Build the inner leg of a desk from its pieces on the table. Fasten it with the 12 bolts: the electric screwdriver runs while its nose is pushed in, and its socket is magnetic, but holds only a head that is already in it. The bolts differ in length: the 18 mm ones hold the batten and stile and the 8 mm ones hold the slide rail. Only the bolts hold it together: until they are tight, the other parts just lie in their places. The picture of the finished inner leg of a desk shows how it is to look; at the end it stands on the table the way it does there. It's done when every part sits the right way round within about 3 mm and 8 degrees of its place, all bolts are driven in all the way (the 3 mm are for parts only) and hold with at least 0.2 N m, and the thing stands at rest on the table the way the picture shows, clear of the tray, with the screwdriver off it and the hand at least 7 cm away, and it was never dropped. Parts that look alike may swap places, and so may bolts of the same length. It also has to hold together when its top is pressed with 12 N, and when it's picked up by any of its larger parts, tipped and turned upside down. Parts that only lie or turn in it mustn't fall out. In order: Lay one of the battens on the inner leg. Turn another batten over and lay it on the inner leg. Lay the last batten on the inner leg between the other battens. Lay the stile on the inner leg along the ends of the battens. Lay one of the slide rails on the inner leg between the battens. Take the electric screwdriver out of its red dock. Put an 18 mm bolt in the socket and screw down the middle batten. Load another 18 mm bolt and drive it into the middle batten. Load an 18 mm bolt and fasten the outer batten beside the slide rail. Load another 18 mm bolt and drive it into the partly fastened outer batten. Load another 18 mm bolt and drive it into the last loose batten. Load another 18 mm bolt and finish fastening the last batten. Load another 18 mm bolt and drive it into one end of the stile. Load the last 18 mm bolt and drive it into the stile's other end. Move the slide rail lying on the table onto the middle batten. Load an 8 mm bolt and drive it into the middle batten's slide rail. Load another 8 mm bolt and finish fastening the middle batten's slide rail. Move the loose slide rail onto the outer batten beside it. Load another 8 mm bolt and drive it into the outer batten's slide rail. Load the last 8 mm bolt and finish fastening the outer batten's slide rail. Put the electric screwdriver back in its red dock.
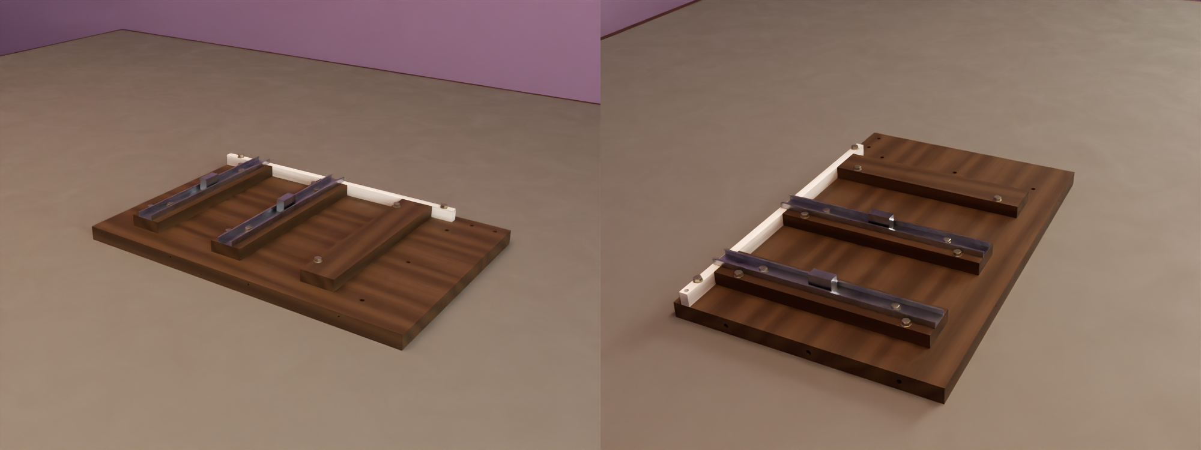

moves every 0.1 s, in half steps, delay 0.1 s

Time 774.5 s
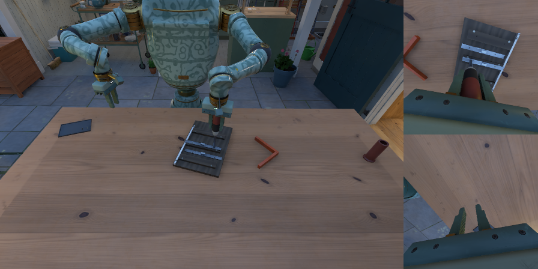C544 R404633433500600500473500404024e354578485 L516639402499600499404499527031e563585459

L501496503
L501496503
hold
hold
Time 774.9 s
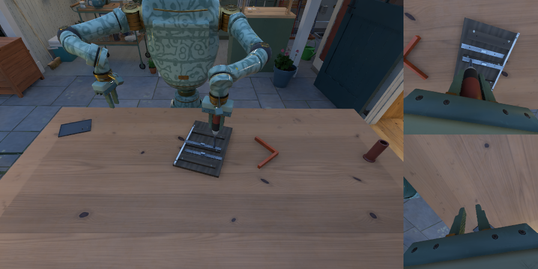C544 R404633433500600500473500404024e354578485 L516638402499600500404499527031e563584459

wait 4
L500496500
hold
L500500500
hold
